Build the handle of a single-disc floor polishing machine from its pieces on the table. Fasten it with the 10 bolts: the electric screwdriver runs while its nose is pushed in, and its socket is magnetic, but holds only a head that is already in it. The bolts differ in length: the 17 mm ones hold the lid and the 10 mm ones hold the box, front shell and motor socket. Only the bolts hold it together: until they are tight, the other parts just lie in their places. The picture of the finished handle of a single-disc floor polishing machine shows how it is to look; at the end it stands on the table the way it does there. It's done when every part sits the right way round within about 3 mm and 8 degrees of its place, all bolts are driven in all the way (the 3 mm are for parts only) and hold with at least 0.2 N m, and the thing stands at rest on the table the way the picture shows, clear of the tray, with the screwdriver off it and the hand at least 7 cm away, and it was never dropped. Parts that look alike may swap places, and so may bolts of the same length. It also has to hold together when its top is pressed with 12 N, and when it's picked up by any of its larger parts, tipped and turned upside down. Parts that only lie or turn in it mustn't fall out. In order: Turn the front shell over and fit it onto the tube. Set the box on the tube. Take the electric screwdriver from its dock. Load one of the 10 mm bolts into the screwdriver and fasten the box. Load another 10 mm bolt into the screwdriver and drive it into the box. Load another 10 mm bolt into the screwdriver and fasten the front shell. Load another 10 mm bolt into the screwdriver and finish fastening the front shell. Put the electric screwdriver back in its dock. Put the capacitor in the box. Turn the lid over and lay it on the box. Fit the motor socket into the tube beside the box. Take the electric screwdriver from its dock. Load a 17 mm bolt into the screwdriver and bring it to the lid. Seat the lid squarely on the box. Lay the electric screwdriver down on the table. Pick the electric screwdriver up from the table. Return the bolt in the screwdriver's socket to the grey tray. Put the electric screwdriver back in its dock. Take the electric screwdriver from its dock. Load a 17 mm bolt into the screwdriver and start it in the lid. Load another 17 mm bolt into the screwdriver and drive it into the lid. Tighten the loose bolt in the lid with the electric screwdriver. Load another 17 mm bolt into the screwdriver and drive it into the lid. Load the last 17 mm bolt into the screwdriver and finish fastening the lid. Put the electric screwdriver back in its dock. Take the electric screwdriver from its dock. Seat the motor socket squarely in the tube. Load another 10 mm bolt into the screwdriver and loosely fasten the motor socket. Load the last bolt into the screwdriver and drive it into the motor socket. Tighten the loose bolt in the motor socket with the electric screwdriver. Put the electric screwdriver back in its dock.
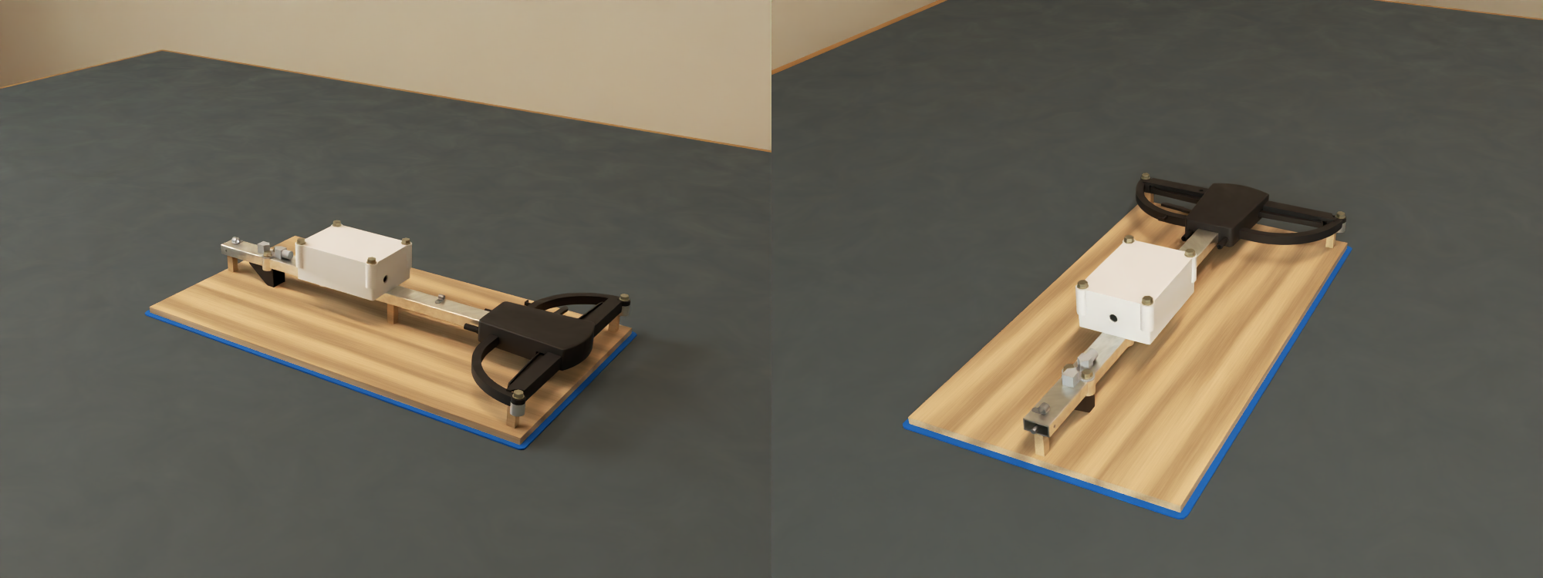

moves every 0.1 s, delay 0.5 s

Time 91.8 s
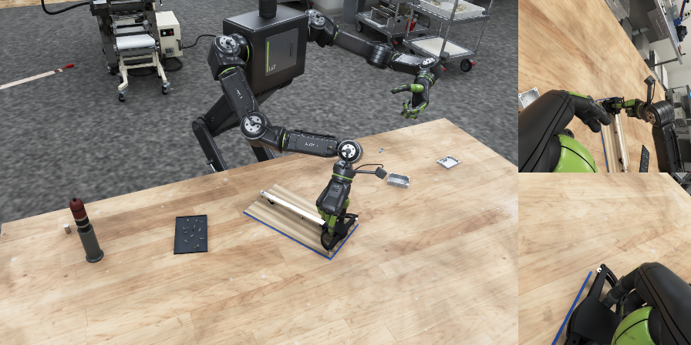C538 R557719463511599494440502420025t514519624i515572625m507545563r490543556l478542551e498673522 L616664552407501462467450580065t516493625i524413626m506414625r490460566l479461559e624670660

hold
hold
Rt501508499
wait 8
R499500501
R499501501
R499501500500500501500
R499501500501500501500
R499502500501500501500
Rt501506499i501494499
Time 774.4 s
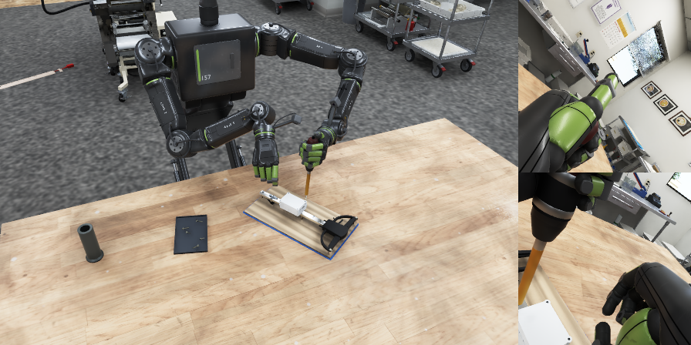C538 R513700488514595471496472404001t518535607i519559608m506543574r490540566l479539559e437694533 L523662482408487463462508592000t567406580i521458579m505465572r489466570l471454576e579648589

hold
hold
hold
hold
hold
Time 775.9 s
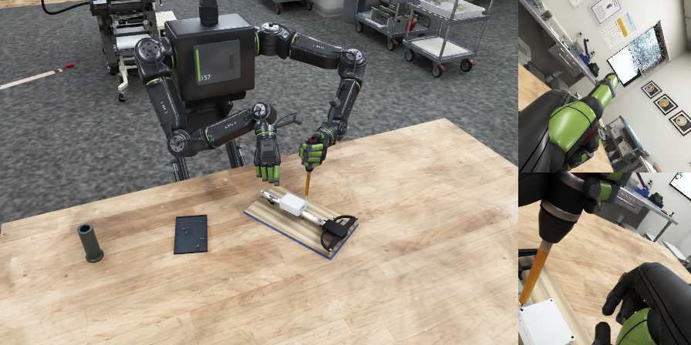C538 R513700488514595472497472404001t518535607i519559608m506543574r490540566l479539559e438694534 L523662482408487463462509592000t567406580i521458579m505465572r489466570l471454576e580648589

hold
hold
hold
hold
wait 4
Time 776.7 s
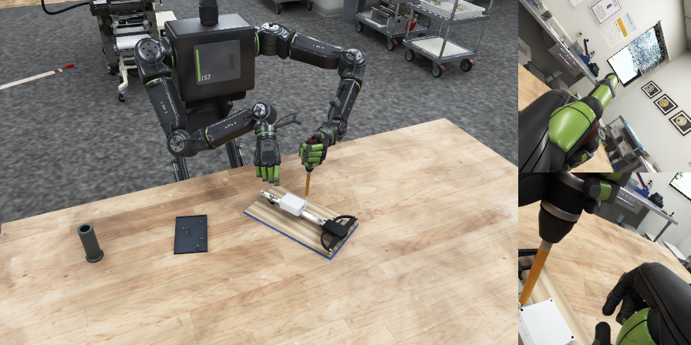C538 R513700488514595472497472404001t518535607i519559608m506543574r490540566l479539559e438694534 L523662482408487463462509592000t567406580i521458579m505465572r489466570l471454576e580648589

hold
hold
hold
hold
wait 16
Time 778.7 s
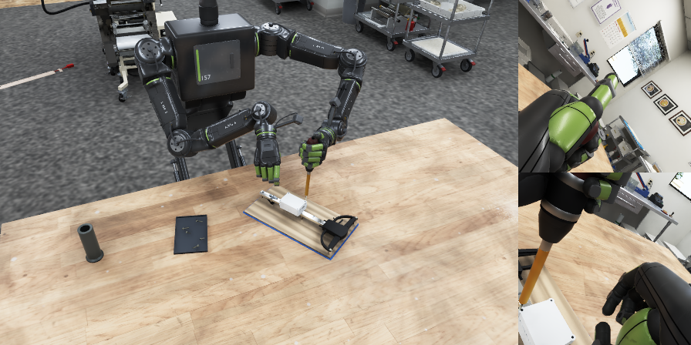C538 R513700488514595472497472404001t518535607i519559608m506543574r490540566l479539559e438694534 L523662482408487463462509592000t567406580i521458579m505465572r489466570l471454576e580648589

hold
hold
hold
hold
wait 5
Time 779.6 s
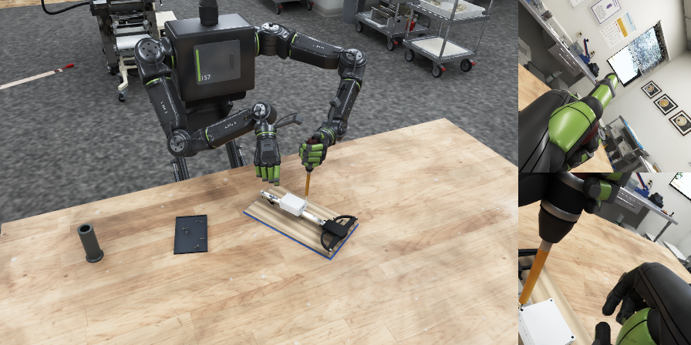C538 R513700488514595472497472404001t518535607i519559608m506543574r490540566l479539559e438694534 L523662482408487463462509592000t567406580i521458579m505465572r489466570l471454576e580648589

hold
hold
hold
hold
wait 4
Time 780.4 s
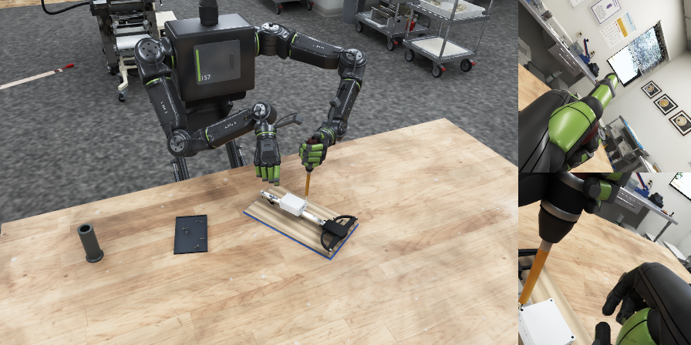C538 R513700488514595472497472404001t518535607i519559608m506543574r490540566l479539559e438694534 L523662482408487463462509592000t567406580i521458579m505465572r489466570l471454576e580648589

hold
hold
hold
hold
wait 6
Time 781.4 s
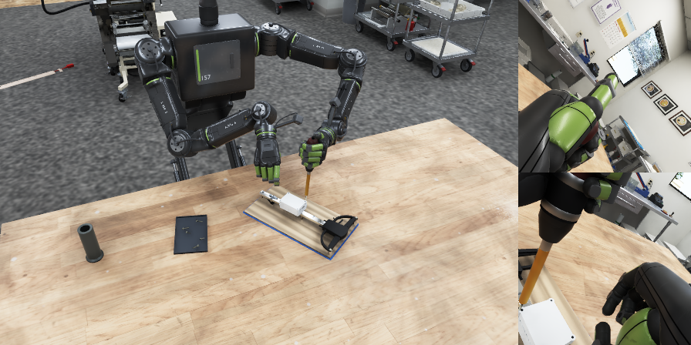C538 R513700488514595472497472404001t518535607i519559608m506543574r490540566l479539559e438694534 L523662482408487463462509592000t567406580i521458579m505465572r489466570l471454576e580648589

hold
hold
hold
hold
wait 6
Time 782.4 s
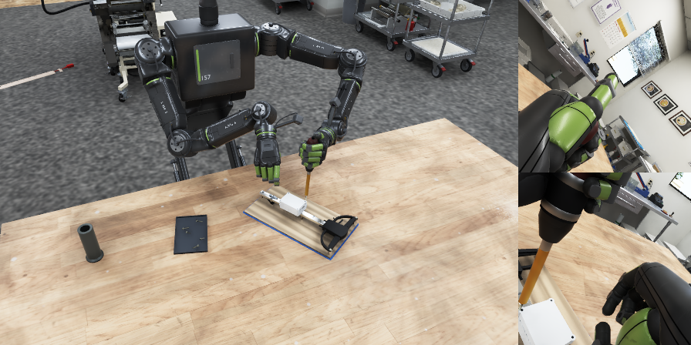C538 R513700488514595472497472404001t518535607i519559608m506543574r490540566l479539559e438694534 L523662482408487463462509592000t567406580i521458579m505465572r489466570l471454576e580648589

hold
hold
hold
hold
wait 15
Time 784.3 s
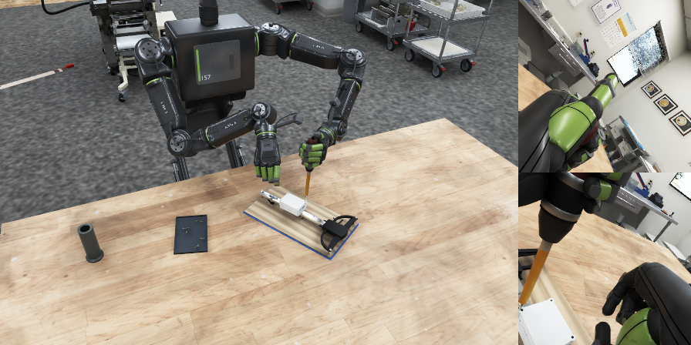C538 R513700488514595472497472404001t518535607i519559608m506543574r490540566l479539559e438694534 L523662482408487463462509592000t567406580i521458579m505465572r489466570l471454576e580648589

hold
hold
hold
hold
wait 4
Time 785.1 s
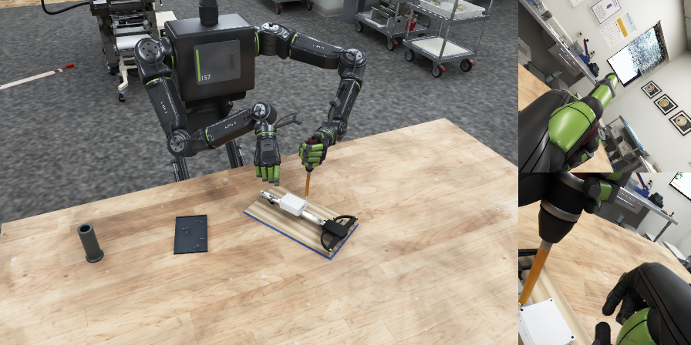C538 R513700488514595472497472404001t518535607i519559608m506543574r490540566l479539559e438694534 L523662482408487463462509592000t567406580i521458579m505465572r489466570l471454576e580648589

hold
hold
hold
hold
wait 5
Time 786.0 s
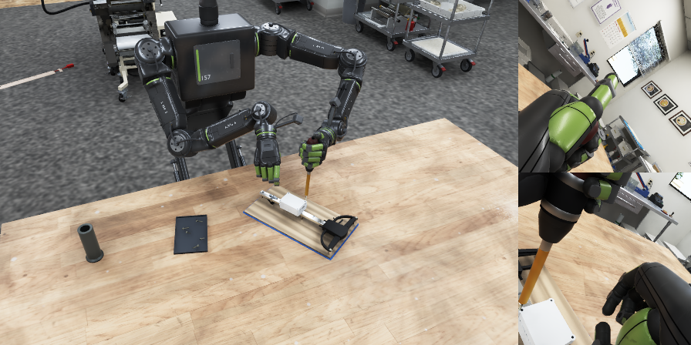C538 R513700488514595472497472404001t518535607i519559608m506543574r490540566l479539559e438694534 L523662482408487463462509592000t567406580i521458579m505465572r489466570l471454576e580648589

hold
hold
hold
hold
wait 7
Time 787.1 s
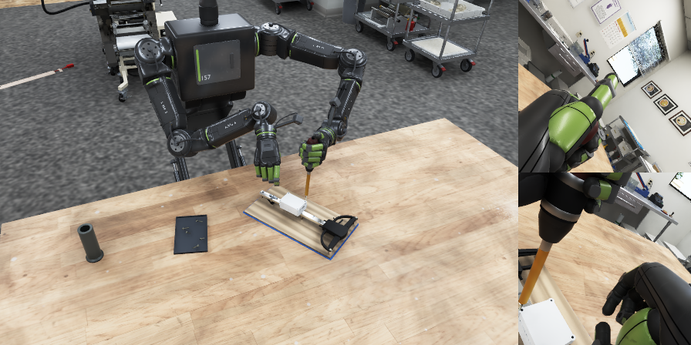C538 R513700488514595472497472404001t518535607i519559608m506543574r490540566l479539559e438694534 L523662482408487463462509592000t567406580i521458579m505465572r489466570l471454576e580648589

hold
hold
hold
hold
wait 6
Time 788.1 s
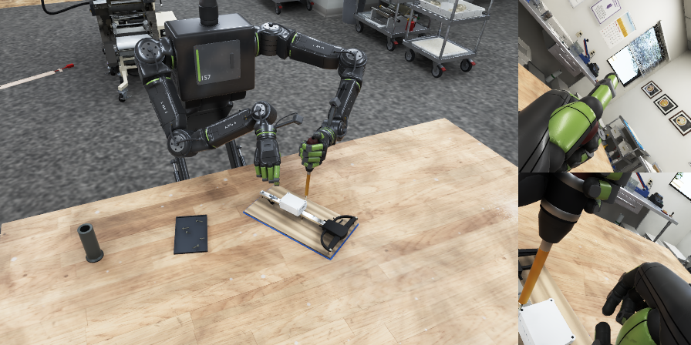C538 R513700488514595472497472404001t518535607i519559608m506543574r490540566l479539559e438694534 L523662482408487463462509592000t567406580i521458579m505465572r489466570l471454576e580648589

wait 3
L498499499
L498500497
L498501497
L498501498
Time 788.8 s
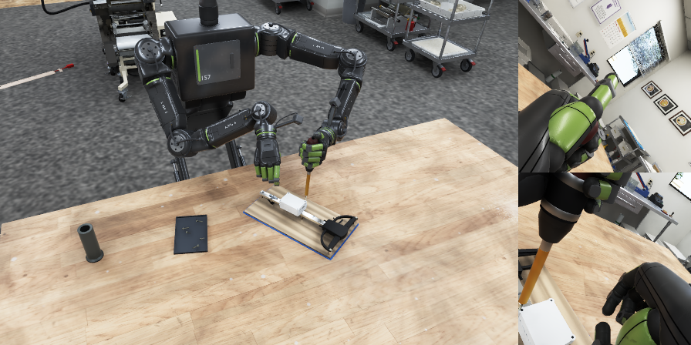C538 R513700488514595472497472404001t518535607i519559608m506543574r490540566l479539559e438694534 L523662482408487463462509592000t567406580i521458579m505465572r489466570l471454576e580648589

hold
hold
hold
hold
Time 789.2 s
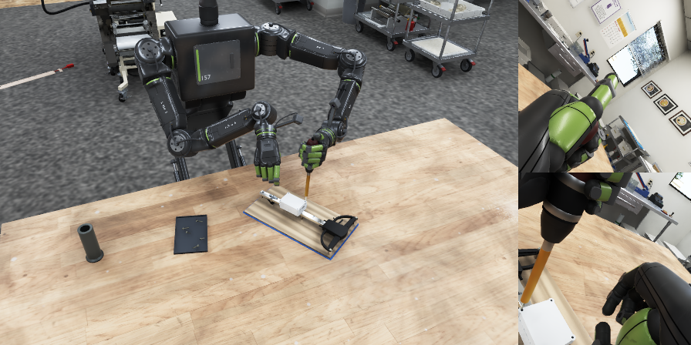C538 R513700488514595472497472404001t518535607i519559608m506543574r490540566l479539559e438694534 L523663481408487463462509592000t567406580i521458579m505465572r489466570l471454576e579648588

Lm500499495
hold
hold
hold
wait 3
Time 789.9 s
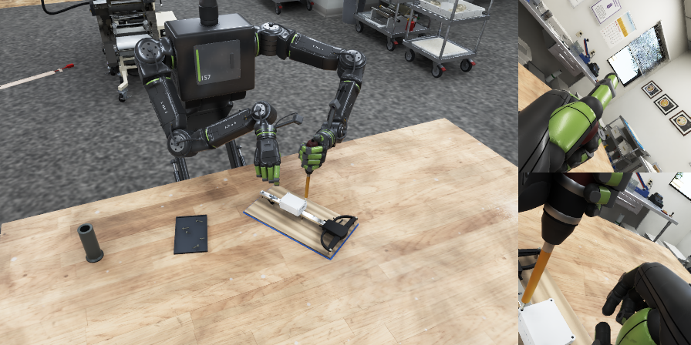C538 R513700488514595472497472404001t518535607i519559608m506543574r490540566l479539559e438694534 L523663481408487463462509592000t567406580i521458579m505465572r489466570l471454576e579649588

hold
L498499501
L498500501
L498501501
L498501501
L499501500
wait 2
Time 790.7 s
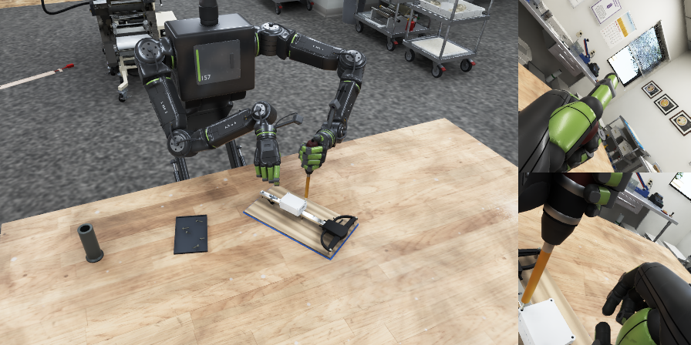C538 R513700488514595472497472404001t518535607i519559608m506543574r490540566l479539559e438694534 L523663481408487463462509592000t567406580i521458579m505465572r489466570l471454576e579649588

L498498501
hold
hold
hold
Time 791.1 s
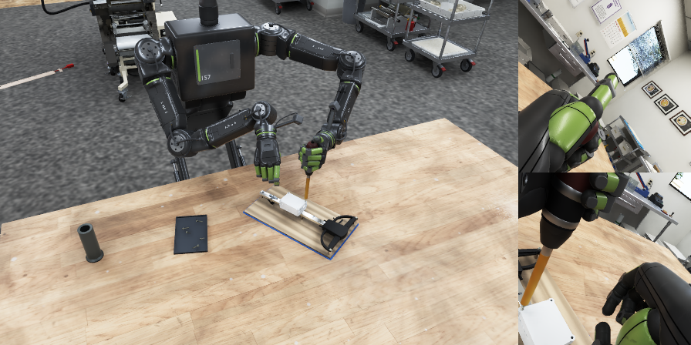C538 R513700488514595472497472404001t518535607i519559608m506543574r490540566l479539559e438694534 L523664481408487463462509592000t567406580i521458579m505465572r489466570l471454576e579649587

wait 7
L500499500
L500500500
L500501500
L499502501
L499502501
L498501501
L498501501
hold
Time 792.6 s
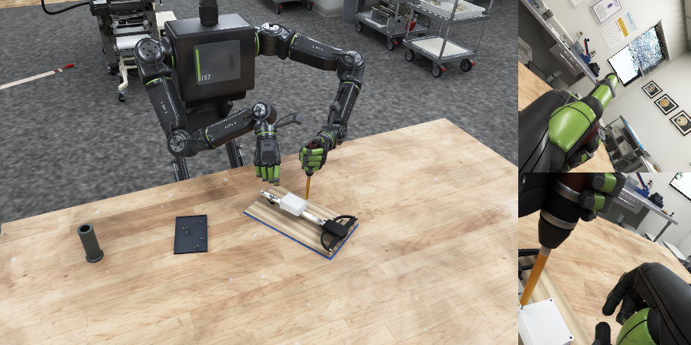C538 R513700488514595472497472404001t518535607i519559608m506543574r490540566l479539559e438694534 L523665481408487463462509592000t567406580i521458579m505465572r489466570l471454576e578649587

L499501501
R499499500
hold
hold
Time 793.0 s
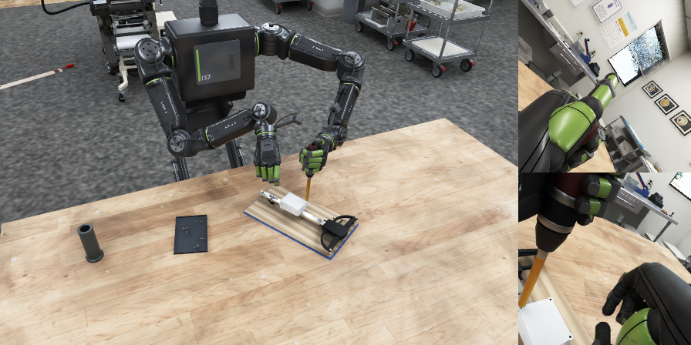C538 R513700488514595472497472404001t518535607i519559608m506543574r490540566l479539559e438694534 L523666481408487463462509592000t567406580i521458579m505465572r489466570l471454576e578650587

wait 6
L499500501
L498499502
L497499503
L496499503
L495499503
hold
L498499501
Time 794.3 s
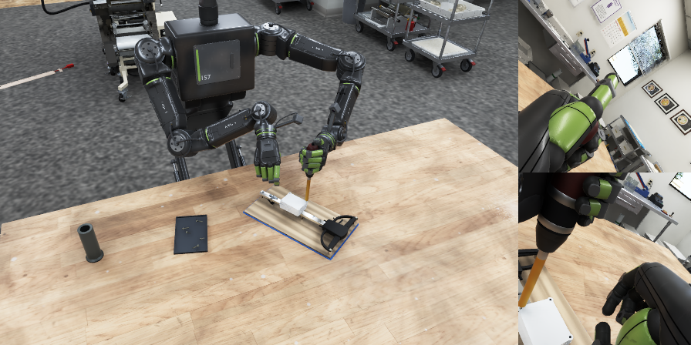C538 R513700488514595472497472404001t518535607i519559608m506543574r490540566l479539559e438694534 L523666481408487463462509592000t567406580i521458579m505465572r489466570l471454576e578650587

L499499499
L500499499
L500499499
L501499499
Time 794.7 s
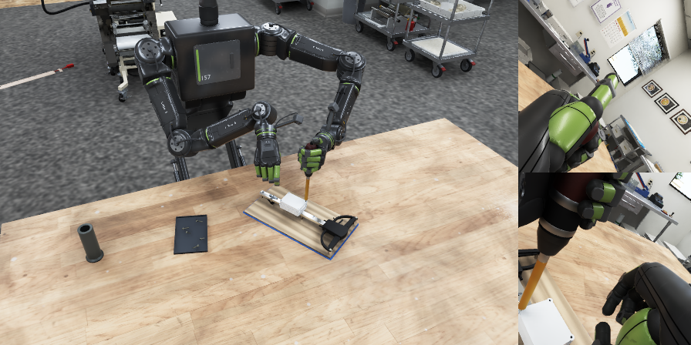C538 R513700488514595472497472404001t518535607i519559608m506543574r490540566l479539559e438694533 L522666482408488463462509592000t568406580i521458579m505465572r489466570l471454576e579650588

hold
L499499500
hold
hold
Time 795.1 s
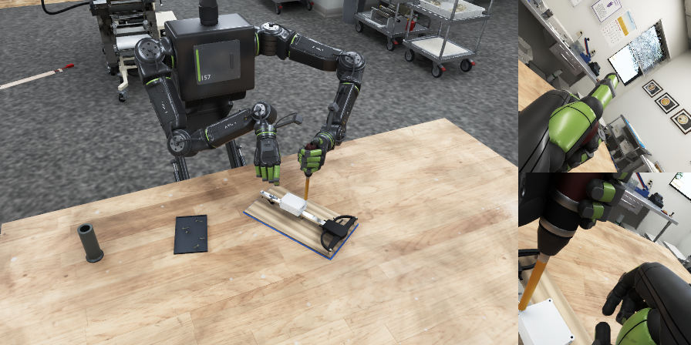C538 R513700488514595472497472404001t518535607i519559608m506543574r490540566l479539559e438694533 L523666481408488463462509592000t567406580i521458579m505465572r489466570l471454576e578650588

hold
hold
hold
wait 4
L499499500
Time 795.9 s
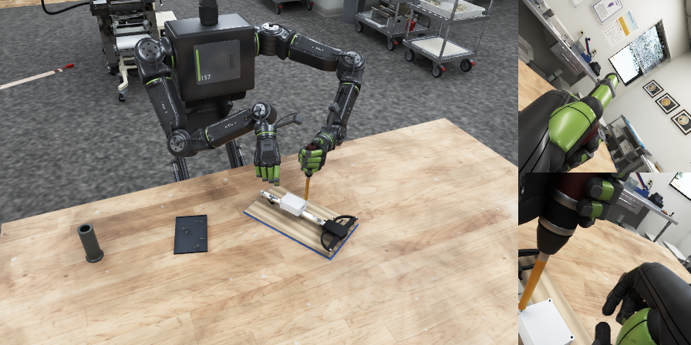C538 R513700488514595472497472404001t518535607i519559608m506543574r490540566l479539559e438694533 L523666481408487463462508592000t567406580i521458579m505465572r489466570l471454576e578650587

L499499499
L500499497
L501499497l500501499
L500499498r500500496
L499498499
Lm500499495l500501498
L499498501
L498498503
L498498504i500501496m500499495e500498500
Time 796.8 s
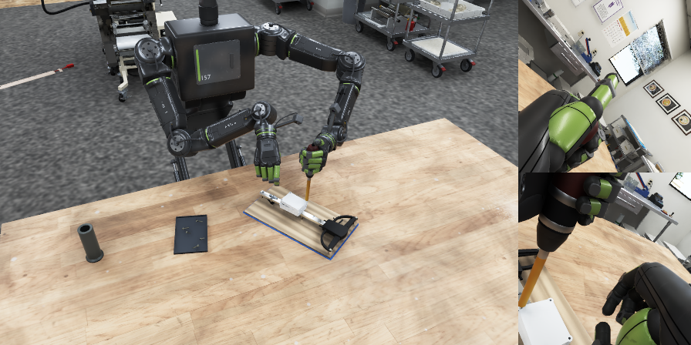C538 R513700488514595472497472404001t518535607i519559608m506543574r490540566l479539559e438694533 L523666480408488463462508592000t567406580i521458579m505465572r489467570l471454576e578650586

L498498503
hold
hold
hold
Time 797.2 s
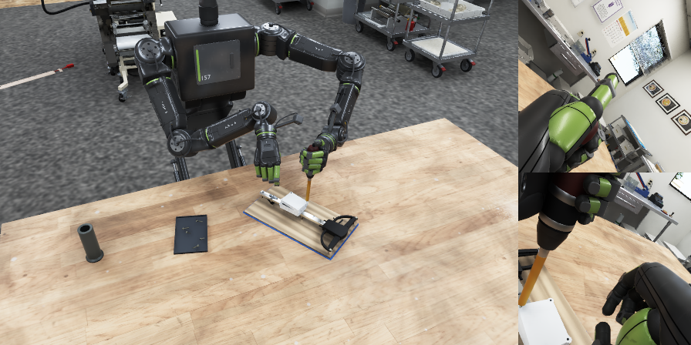C538 R513700488514595472497472404001t518535607i519559608m506543574r490540566l479539559e438694533 L523666480408487463462509592000t567406580i521459579m505465571r489467569l471455576e578650587

hold
hold
hold
L498499501
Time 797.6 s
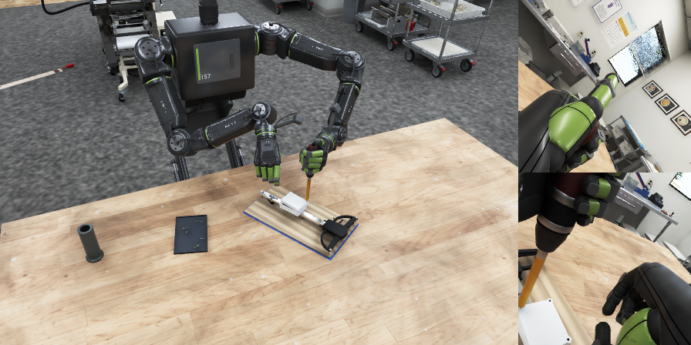C538 R513700488514595472497472404001t518535607i519559608m506543574r490540566l479539559e437694534 L523666480408487463462509592000t567406580i521459579m505466571r489467569l471455576e578649587

L498500500500500500500
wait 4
L499500501
hold
hold
hold
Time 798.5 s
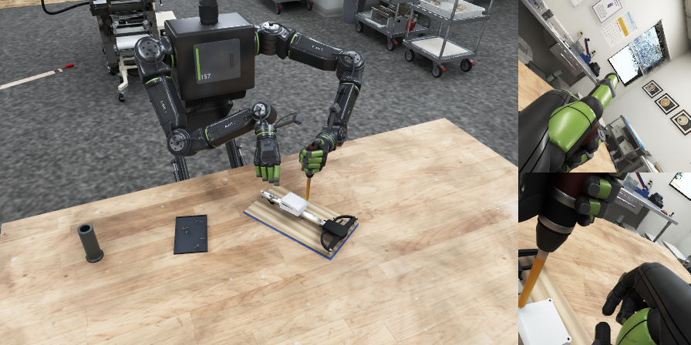C538 R513700488514595472497472404001t518535607i519559608m506543574r490540566l479539559e437694534 L523666480408487463462509592000t567406580i521459579m505466571r489467569l471455576e578649586

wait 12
L499501501
L498503500
L498505500m500499495
L499505500
L499505500
hold
hold
hold
hold
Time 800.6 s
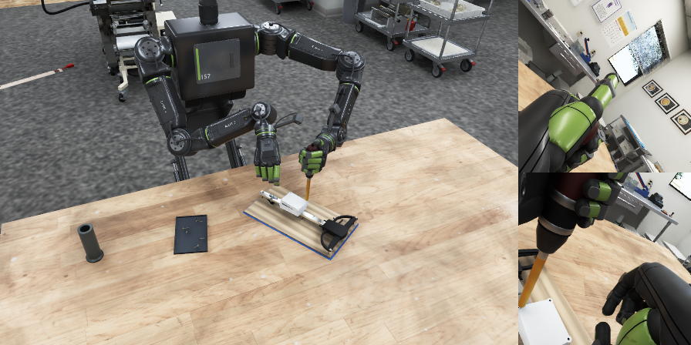C538 R513700488514595472497472404001t518535607i519559608m506543574r490540566l479539559e438694534 L523667480408488463462509592000t567406580i521459579m505466571r489467569l471455576e578650586

hold
hold
hold
hold
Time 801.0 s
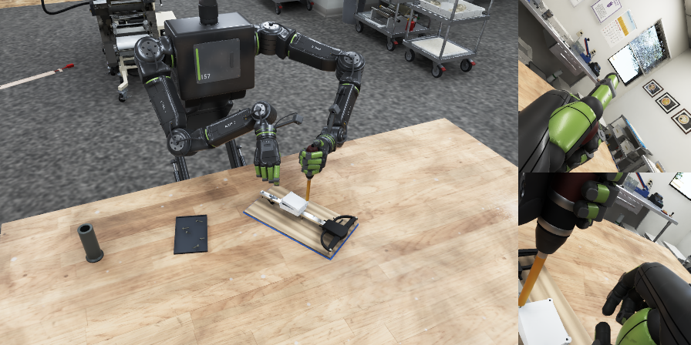C538 R513700488514595472497472404001t518535607i519559608m506543574r490540566l479539559e438694534 L523667480408488463462509592000t568406580i521459579m505466571r489467569l471455576e578650586

hold
hold
hold
hold
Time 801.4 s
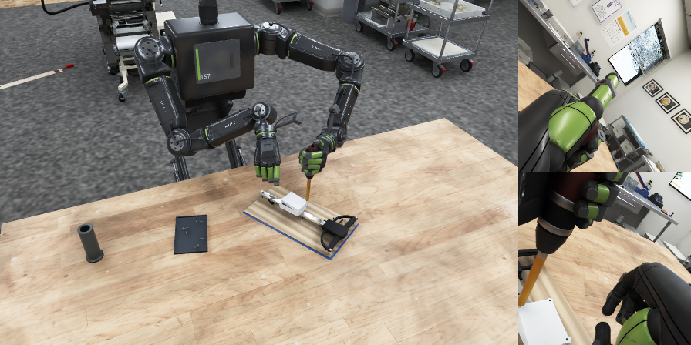C538 R513700488514595472497472404001t518535607i519559608m506543574r490540566l479539559e438694534 L523667480408488463462510592000t568406580i521459579m505466571r489467569l471455576e578650586

hold
hold
hold
hold
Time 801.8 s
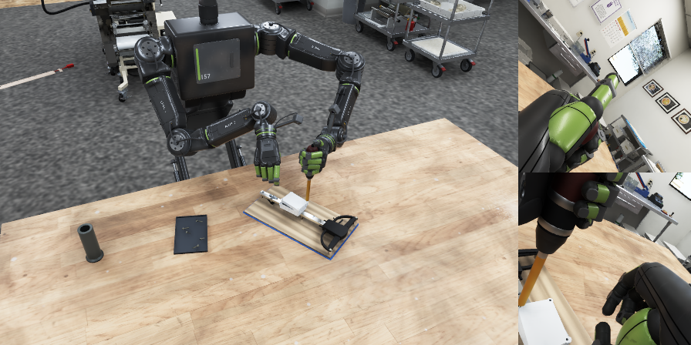C538 R513700488514595472497472404001t518535607i519559608m506543574r490540566l479539559e438694534 L523667480408488463462510592000t568406580i521459579m505466571r489467569l471455576e578650586

hold
hold
hold
hold
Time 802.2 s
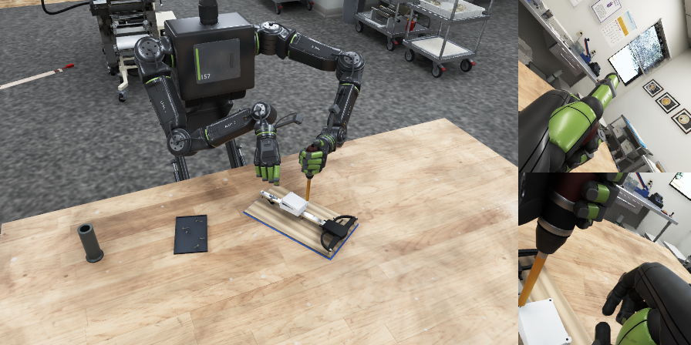C538 R513700488514595472497472404001t518535607i519559608m506543574r490540566l479539559e438694534 L523667480408488463462510592000t568406580i521459579m505466571r489467569l471455576e578650586

hold
hold
hold
hold
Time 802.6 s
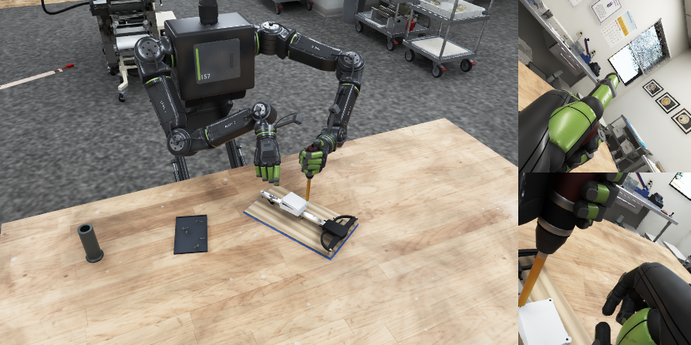C538 R513700488514595472497472404001t518535607i519559608m506543574r490540566l479539559e438694534 L523667480408488463462510592000t568406580i521459579m505466571r489467569l471455576e578650586

hold
hold
hold
hold
